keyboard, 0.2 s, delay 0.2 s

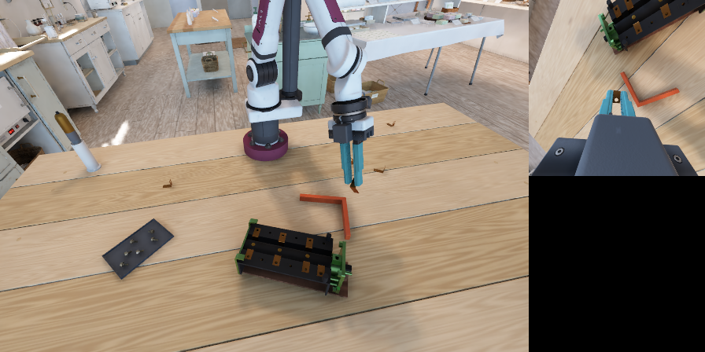R 183 372 399, 15 94 -31, -68 33 65, 13. Camera 539, -3 66 75, 100 4 0

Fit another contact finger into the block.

> a36 f6 s24 k4 q4 j8 x5
